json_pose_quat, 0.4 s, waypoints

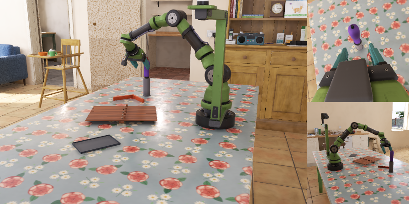R 466 -288 187, -10 -70 -71, -99 15 -1, 66. Camera -163 1224 426, 33 -90 -27, -94 -35 0
{"arm": {"position": [0.466, -0.288, 0.187], "rotation": [0.288, 0.603, -0.700, 0.252], "gripper": 0.066}}

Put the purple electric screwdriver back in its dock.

{"arm": {"position": [0.467, -0.285, 0.190]}}
